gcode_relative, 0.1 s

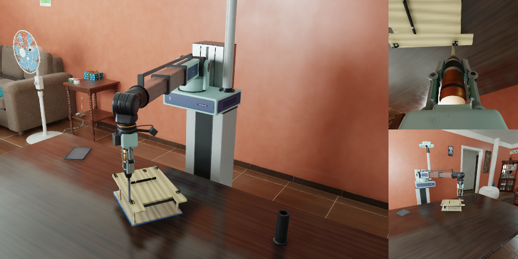R 893 308 225, 0 -1 -100, 49 87 -1, 34. Base. Camera 1729 1131 792, -78 -52 -35, -56 83 3

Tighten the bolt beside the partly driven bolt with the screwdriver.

G91 G1 X0.0 Y0.0 Z0.0 A0.0 B0.0 C0.0 S0.0
